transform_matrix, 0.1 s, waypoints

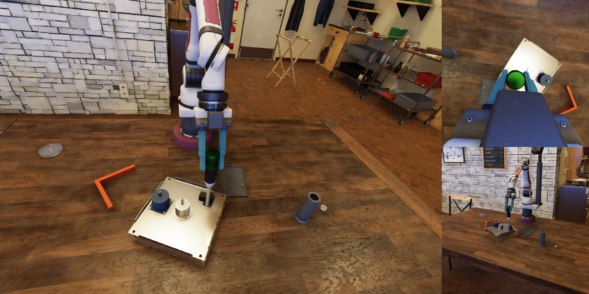R 402 13 983, 35 1 -94, 3 -100 0, 34. Camera 755 -66 1329, -75 20 -62, 17 98 11
matrix: 0.935 0.034 0.352 0.402 0.030 -0.999 0.014 0.013 0.352 -0.003 -0.936 0.983; gripper: 0.034

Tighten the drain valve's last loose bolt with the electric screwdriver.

matrix: 0.938 0.034 0.344 0.402 0.031 -0.999 0.014 0.013 0.344 -0.002 -0.939 0.989; gripper: 0.001
